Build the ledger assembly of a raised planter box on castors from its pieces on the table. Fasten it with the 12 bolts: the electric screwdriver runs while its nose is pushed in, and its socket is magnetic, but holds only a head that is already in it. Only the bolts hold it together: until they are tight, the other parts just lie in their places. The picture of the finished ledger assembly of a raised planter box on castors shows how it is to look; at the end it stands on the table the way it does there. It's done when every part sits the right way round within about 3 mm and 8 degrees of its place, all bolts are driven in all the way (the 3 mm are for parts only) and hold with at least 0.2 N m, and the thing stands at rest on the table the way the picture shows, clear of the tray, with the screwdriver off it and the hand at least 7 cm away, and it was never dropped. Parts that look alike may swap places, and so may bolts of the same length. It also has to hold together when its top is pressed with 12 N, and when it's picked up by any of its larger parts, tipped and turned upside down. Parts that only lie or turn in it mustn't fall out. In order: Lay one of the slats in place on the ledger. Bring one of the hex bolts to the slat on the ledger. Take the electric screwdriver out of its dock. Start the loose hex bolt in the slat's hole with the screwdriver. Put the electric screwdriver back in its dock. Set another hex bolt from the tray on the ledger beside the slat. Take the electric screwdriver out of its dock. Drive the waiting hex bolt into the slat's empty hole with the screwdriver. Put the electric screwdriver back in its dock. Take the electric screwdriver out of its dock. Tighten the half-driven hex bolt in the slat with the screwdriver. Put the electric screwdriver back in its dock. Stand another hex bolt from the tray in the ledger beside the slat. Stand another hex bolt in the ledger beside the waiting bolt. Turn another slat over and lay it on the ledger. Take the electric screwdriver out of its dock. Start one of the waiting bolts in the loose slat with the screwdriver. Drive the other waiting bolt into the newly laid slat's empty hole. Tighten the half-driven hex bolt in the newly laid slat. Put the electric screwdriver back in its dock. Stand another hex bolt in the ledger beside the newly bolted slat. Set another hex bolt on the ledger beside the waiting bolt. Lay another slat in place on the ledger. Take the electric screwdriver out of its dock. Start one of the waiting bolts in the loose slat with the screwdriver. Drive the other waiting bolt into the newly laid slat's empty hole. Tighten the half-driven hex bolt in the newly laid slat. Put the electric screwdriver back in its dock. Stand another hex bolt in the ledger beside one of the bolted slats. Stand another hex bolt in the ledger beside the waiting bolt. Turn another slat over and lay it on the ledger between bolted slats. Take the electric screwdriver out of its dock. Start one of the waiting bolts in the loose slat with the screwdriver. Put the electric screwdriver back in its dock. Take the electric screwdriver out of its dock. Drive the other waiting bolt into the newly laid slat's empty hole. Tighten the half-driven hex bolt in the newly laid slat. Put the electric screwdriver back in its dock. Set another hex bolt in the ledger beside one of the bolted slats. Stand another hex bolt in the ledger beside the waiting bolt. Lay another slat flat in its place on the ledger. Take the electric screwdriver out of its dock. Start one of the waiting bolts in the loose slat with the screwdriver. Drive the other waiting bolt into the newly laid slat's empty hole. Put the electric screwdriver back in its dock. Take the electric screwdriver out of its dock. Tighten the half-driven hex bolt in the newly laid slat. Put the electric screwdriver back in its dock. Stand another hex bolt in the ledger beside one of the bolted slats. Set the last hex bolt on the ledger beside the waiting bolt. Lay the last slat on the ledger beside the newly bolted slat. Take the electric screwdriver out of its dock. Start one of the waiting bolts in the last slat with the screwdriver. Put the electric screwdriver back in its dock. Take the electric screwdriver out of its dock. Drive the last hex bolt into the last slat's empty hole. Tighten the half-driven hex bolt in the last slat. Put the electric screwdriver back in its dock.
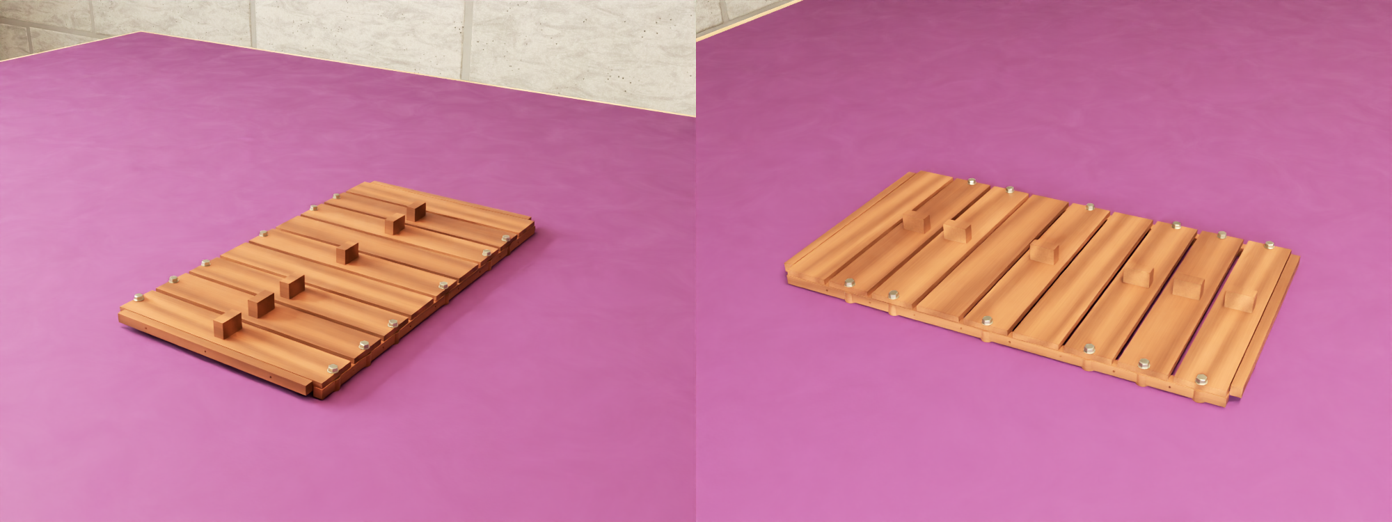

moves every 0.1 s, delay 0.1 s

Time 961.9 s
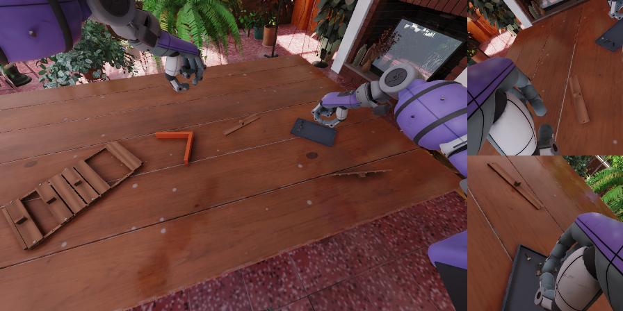C550 R577597374494600506424492565000t518541605i519553607m507545563r490543556e608556286 L476554360503600504438505422005t518467606i518439608m506457574r490459566e419503278 E483550

L500460501
L500467501
L499478500
L500489500
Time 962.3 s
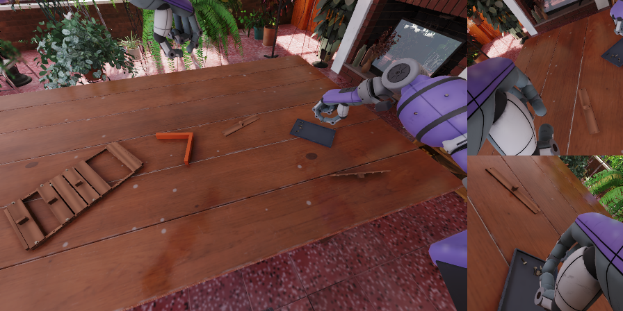C550 R577595375494600506424491565000t518541605i519553607m507545563r490543556e608555286 L476536361503600505438506422005t518467606i518439608m506457574r490459566e421497277 E483550

L500497500
hold
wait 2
B500501500
B500503500
